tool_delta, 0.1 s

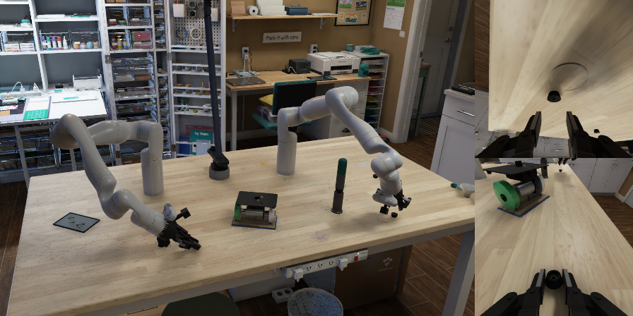R -146 865 1259, 72 65 26, 35 -1 -94, 25. L 640 826 1481, 38 79 48, -78 1 62, 38. Camera 891, 0 39 92, 100 -1 0

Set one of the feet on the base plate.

R500499501500500500515 L500500500
